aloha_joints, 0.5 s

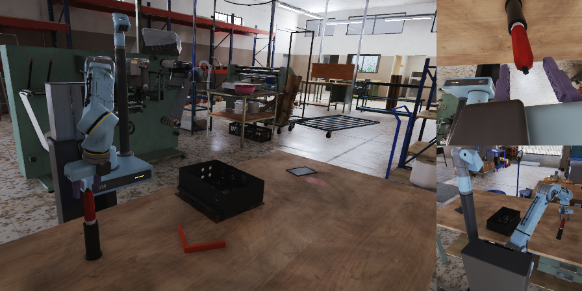R joints 16 42 -8 75 -27 87 -61, 584 -225 213, -20 -5 -98, 22 -97 0, 48. Torso joints 482. Base. Camera 1336 -495 559, -68 68 -28, 70 71 4
[0.286, 0.726, -0.142, 1.316, -0.471, 1.515, -1.057, 0.66, 0.482, 0.000, 0.000, 0.000]

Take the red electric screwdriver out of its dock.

[0.300, 0.780, -0.135, 1.352, -0.429, 1.402, -1.015, 0.50, 0.482, 0.000, 0.000, 0.000]
